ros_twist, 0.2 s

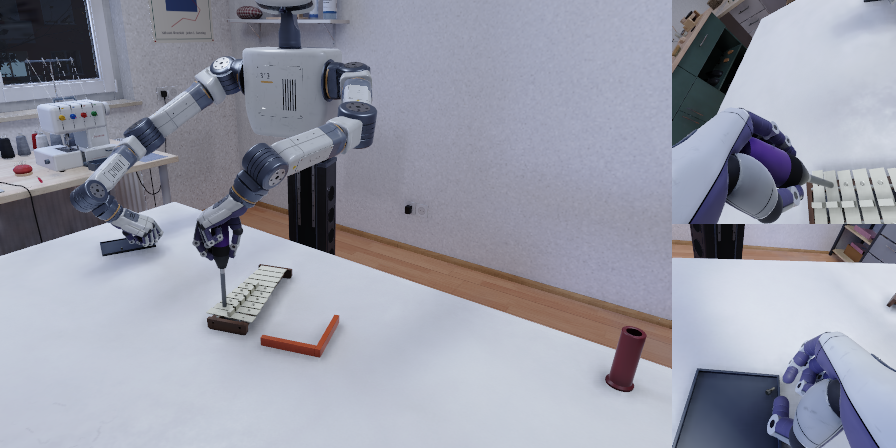R 494 -273 15, -28 -15 -95, -47 88 0, 7, tips 17 32 107, 18 63 108, 6 43 75, -10 40 66, -21 39 59. L 724 151 166, 2 0 -100, -42 91 -1, 27, tips 15 -23 124, 24 -65 125, 6 -65 125, -10 -44 56, -22 -42 51. Base. Camera 1510 714 617, -87 -33 -38, -36 93 1

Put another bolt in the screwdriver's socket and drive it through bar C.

right_twist: {linear: {x: 0.000, y: 0.000, z: 0.000}, angular: {x: 0.00, y: 0.00, z: 0.00}}
right_gripper: {position: 0.006}
right_thumb: {thumb_x: 0.000, thumb_y: 0.000, thumb_z: 0.000}
right_index: {index_x: 0.000, index_y: 0.000, index_z: 0.000}
right_middle: {middle_x: 0.000, middle_y: 0.000, middle_z: 0.000}
right_ring: {ring_x: 0.000, ring_y: 0.000, ring_z: 0.000}
right_little: {little_x: 0.000, little_y: 0.000, little_z: 0.000}
left_twist: {linear: {x: -0.002, y: 0.001, z: 0.005}, angular: {x: 0.00, y: -0.01, z: 0.31}}
left_gripper: {position: 0.012}
left_thumb: {thumb_x: 0.000, thumb_y: 0.000, thumb_z: 0.000}
left_index: {index_x: 0.000, index_y: 0.000, index_z: 0.000}
left_middle: {middle_x: 0.000, middle_y: 0.000, middle_z: 0.000}
left_ring: {ring_x: 0.000, ring_y: 0.000, ring_z: 0.000}
left_little: {little_x: 0.000, little_y: 0.000, little_z: 0.000}
cmd_vel: {linear: {x: 0.000, y: 0.000}, angular: {z: 0.00}}
